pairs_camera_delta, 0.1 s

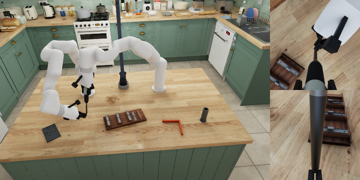R -373 180 1312, 74 29 60, 41 52 -75, 2. L -320 4 1213, -12 84 53, -83 -38 41, 34. Camera 1028, -3 -80 -60

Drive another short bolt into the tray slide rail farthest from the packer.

R: position x=+0 y=-1 z=-1 rotation rx=+0.0 ry=+0.0 rz=-0.1 grip=-2 | L: position x=+0 y=-1 z=-1 rotation rx=+0.0 ry=+0.0 rz=+0.0 grip=-34
